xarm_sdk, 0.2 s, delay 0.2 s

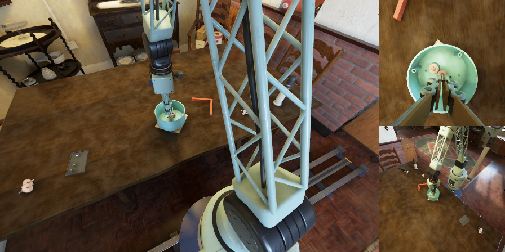R 601 57 87, 0 1 -100, -96 28 0, 3. Base. Camera 48 180 670, 56 -25 -79, -41 -91 0
arm.set_servo_cartesian([601.4, 57.4, 86.9, 179.9, 0.3, -106.0])
arm.set_gripper_position(16)
base.move(0.0, 0.0, 0.0)

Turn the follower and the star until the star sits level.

arm.set_servo_cartesian([599.6, 58.2, 86.9, 181.2, -0.4, -105.5])
arm.set_gripper_position(0)
